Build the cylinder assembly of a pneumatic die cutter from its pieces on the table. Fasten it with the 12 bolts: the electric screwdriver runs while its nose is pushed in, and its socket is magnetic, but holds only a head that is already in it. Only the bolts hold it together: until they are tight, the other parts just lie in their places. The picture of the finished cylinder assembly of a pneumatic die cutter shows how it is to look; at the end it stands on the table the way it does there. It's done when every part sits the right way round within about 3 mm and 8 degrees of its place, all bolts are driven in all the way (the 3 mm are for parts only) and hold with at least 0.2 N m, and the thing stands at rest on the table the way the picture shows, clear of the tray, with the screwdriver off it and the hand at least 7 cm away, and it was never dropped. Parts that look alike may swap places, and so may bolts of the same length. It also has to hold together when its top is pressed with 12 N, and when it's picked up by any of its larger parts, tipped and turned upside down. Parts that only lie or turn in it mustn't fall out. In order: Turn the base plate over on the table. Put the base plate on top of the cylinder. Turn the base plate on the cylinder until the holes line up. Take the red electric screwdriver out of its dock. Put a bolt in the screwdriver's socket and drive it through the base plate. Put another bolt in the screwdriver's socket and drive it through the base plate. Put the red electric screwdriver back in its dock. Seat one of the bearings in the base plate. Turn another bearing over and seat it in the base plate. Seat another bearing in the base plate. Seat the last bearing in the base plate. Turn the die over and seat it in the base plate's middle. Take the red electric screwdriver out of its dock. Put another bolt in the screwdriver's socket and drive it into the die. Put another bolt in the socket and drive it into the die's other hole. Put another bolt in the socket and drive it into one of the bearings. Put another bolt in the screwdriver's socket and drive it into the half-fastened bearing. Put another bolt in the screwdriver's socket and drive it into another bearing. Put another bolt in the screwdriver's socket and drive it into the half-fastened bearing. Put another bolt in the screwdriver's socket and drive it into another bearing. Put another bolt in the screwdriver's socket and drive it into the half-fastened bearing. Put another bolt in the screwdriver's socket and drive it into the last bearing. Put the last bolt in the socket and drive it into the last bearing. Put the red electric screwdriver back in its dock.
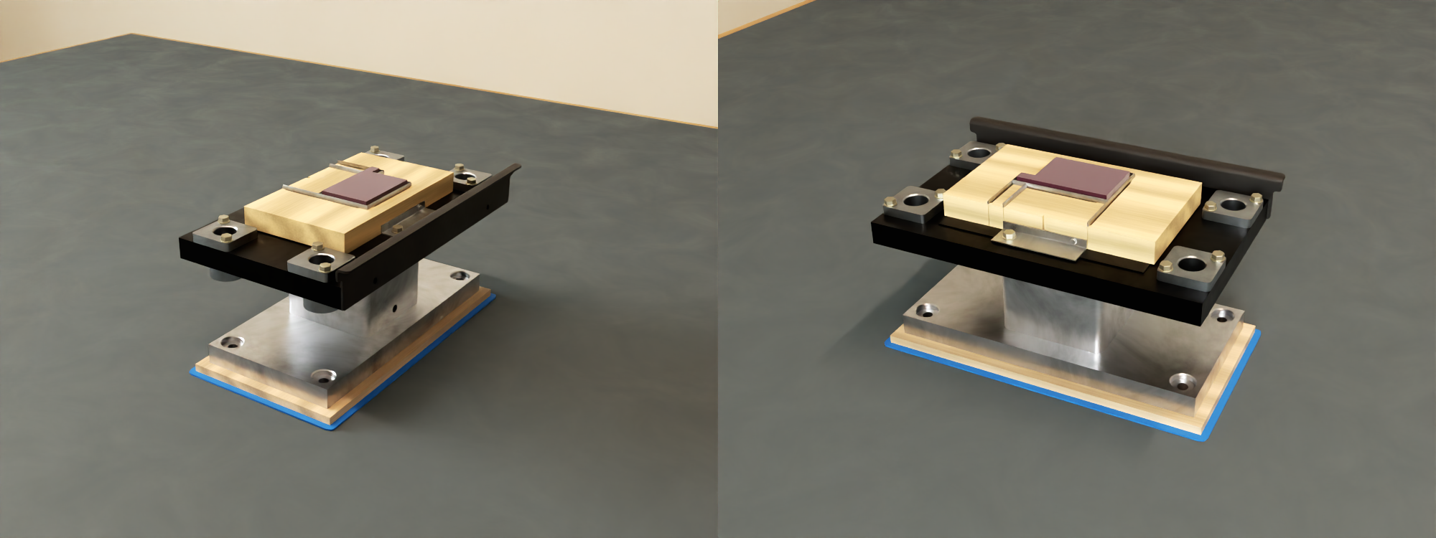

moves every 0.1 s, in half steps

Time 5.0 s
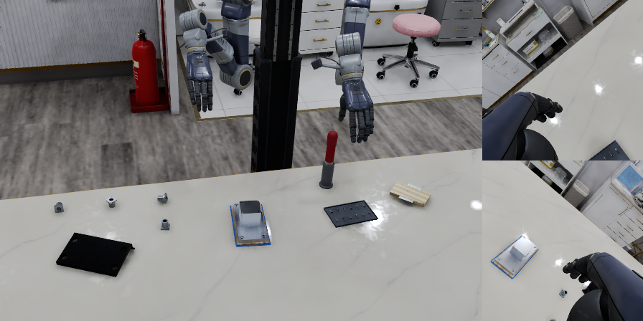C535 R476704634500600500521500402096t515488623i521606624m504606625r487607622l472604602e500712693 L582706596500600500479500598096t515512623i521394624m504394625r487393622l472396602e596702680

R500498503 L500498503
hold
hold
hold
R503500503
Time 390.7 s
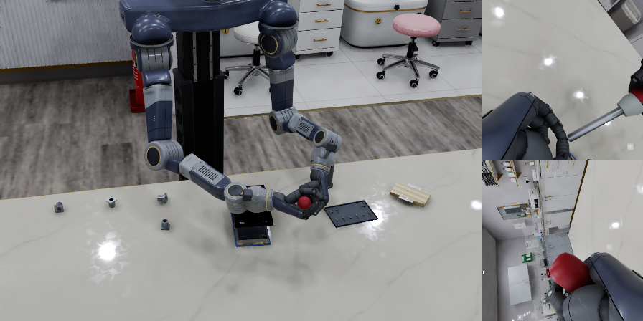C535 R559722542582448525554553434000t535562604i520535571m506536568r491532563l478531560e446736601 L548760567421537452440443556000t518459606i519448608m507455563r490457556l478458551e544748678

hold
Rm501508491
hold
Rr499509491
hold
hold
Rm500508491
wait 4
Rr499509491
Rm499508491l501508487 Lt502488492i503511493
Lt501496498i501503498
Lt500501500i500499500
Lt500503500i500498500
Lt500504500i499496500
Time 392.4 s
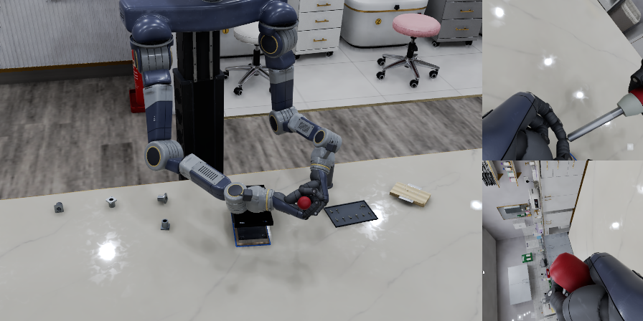C535 R559722542582448525554553434000t535562604i520535571m505536569r491532563l478531560e446736601 L548760567421537452440443556000t518461606i519447608m507455563r490457556l478458551e544748678

Lt500505500i499495500m500500501
Lt500506500i499492500m500501505r500500503l500501501
Rm500508490 Lm500501506r500502506l501502505
Lm500500506r501504505l501501504
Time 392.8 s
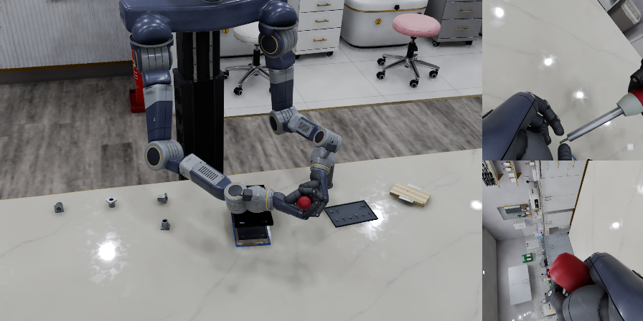C535 R559722542582448525554552434000t535562604i520535571m505536569r491532563l478531560e446736601 L548760567421537452439443556005t518467606i518439608m507456568r490458560l478460554e544748678

Li500499500m500500506r500502505l501501506
Rr498509492 Lm500501505r500499503
Rm501508490 Lm500500502r500499503l500501504
Lm500500502r500500502
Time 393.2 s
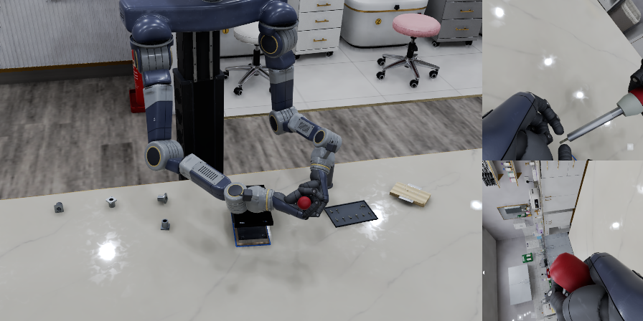C535 R559722542582448525554552434000t535562604i520535571m506536568r490532563l478531560e446736601 L548760567421537452439443556006t518468606i518438608m507456573r490459565l478461559e544748678

R499494499
R499490496m500508491 Lr500501501
R494486494499500501500r499509491 L499502504
R489482500494498503500 L499504507l501500500
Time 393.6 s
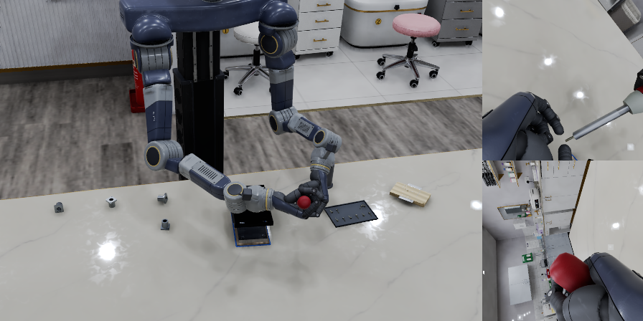C535 R558720541582449526553552433000t535562604i520535571m506536568r490532563l478531560e446736600 L548761568421537452440443556006t518468606i518438608m507456574r490460566l478461560e543748678

R476478516489494503500 L500504511497504497500
R463476531483492503500r500509492 L497504514494510492500
R453474549476490504500 L494502517489518486500
R446472565469486506500e449512517 L493498516484526479500
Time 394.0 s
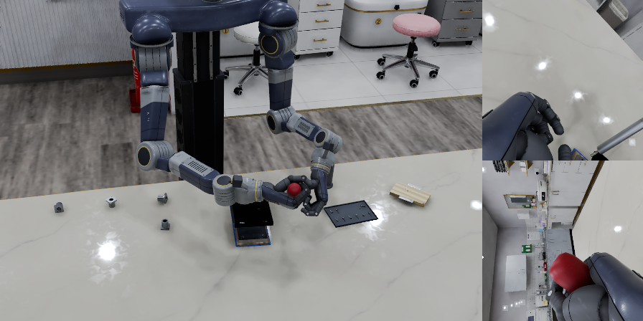C535 R550716549581456538557543430000t535562604i520535571m506536568r491532563l478531560e439738602 L547761571419541457441452565006t518468606i518438608m507456574r490460566l479461560e542749680

R440474571466484506500 L493492516480532472500
R438476573467482504500 L490486513479538467500e514498500
R442480572469480500500 L489486514477540466500
R445486569469476497500 L491486514476538467500
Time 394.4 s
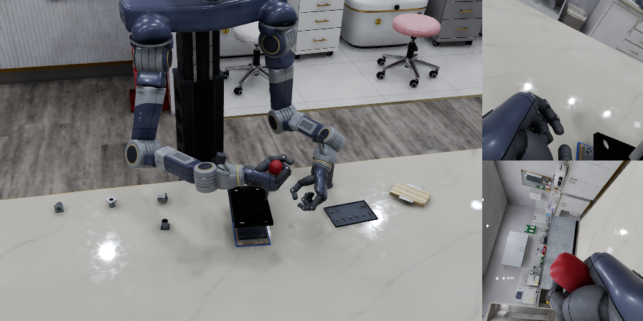C535 R537712565575468557565528429000t535562604i520535571m506536568r491532563l478531560e429741609 L545760574421554472454477586006t518468606i518438608m507456574r490460566l479461560e543748680

R446494573472470494500 L490486513476540467500
R445498578473466490500e486508517 L490484513476540465500
R443500579473462487500 L489482514476540465500
R440500579475460486500 L487482516476542465500
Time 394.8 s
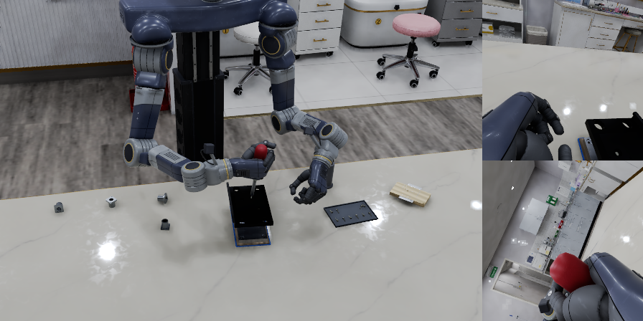C535 R524712582557477579582510444000t535562604i520535571m506536568r491532564l478531560e426743614 L544757577431570483480503598006t518468606i518438608m507456574r490460566l479461560e546748679

R440500579475460486500r499509491 L486482517476542465500
R448504575475462486500 L487484518476542465500
R457512562480468489500l501509488e493498501 L487486518476540467500
R469520548484476493500m499508491 L487488516477538469500
